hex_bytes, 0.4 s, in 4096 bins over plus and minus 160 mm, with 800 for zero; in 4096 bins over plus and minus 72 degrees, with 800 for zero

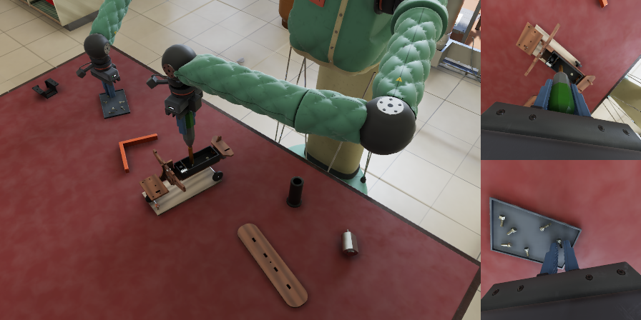R -502 1041 1285, 0 100 0, -79 0 61, 13. L -147 811 859, -1 100 -1, 48 1 88, 33. Camera 1057, 0 74 67, 100 0 0

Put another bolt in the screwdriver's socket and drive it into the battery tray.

7ED7F8819800800800FFF801800800800800800D1F
